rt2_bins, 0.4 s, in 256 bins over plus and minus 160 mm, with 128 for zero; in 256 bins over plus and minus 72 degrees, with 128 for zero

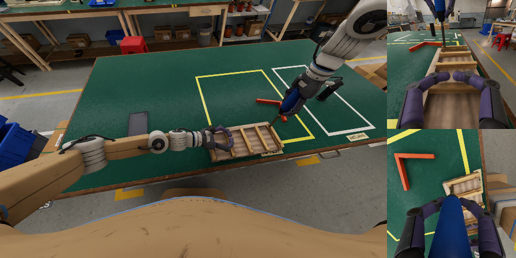R 431 -353 157, 1 1 -100, -98 18 -1, 24, tips 0 -20 146, 0 21 146. L 364 -166 52, 18 -96 -22, -98 -18 0, 4, tips 0 10 130, 0 -10 131. Base. Head 0 57. Camera 98 -2 531, 54 0 -84, 0 -100 0

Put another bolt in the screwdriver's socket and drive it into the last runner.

0 128 128 121 128 128 128 236 128 128 128 128 128 128 128 128 128 128 128 128 247 128 128 128 128 128 128 128 128 128 128 128
